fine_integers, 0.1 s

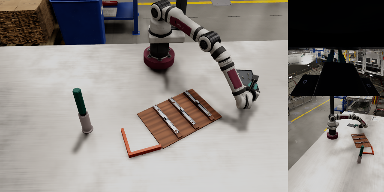R 240 443 778, -76 54 -36, -60 -79 8, 12. Camera 1082 -115 1591, -70 2 -72, 3 100 0
24009,44295,77766,-22225,8186,15721,1217

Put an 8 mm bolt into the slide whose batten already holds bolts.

24012,44284,77418,-22212,8210,15695,1217
